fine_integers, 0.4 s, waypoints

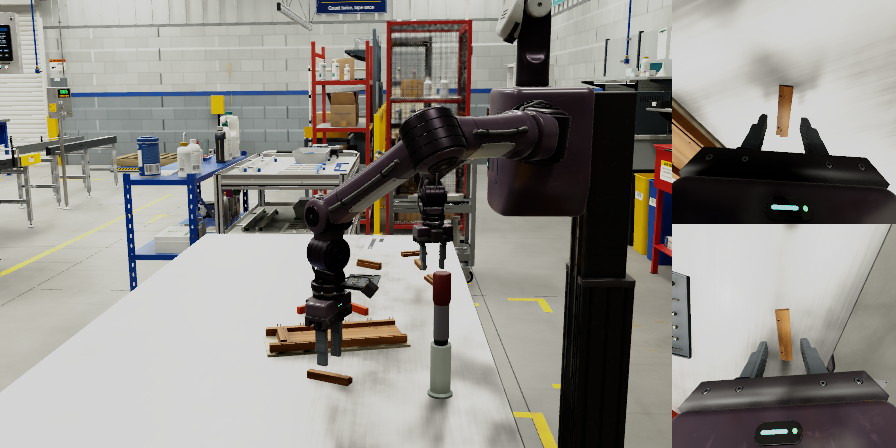R 241 -454 815, 0 0 -100, -95 -30 0, 46. L 478 282 814, 0 0 -100, 38 92 0, 46. Base. Camera 344 1623 1336, 9 -98 -19, -100 -9 -1
24147,-45416,81461,25324,-18553,-46,4631,47839,28229,81409,6155,30766,-48,4623,0,0,0

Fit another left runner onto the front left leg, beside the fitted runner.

24115,-45422,81472,25310,-18539,-33,4631,47908,28167,77398,6114,30779,-47,4623,2,-7,2
